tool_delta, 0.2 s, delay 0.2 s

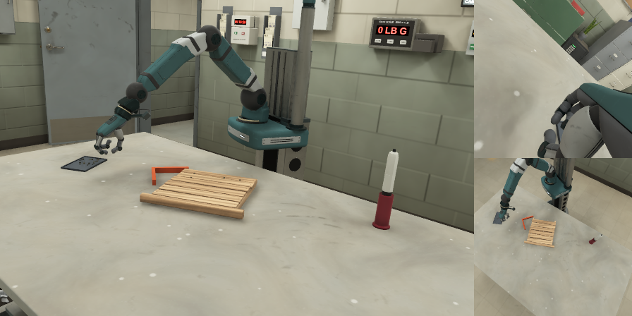R -419 438 1388, -1 100 2, -76 0 -65, 4, tips 18 33 106, 18 61 108, 6 44 74. Base. Camera 501, 2 29 96, 100 -6 0

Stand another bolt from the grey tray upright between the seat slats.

R411532511500501516498t500502499i500498499m500500499 B500500500
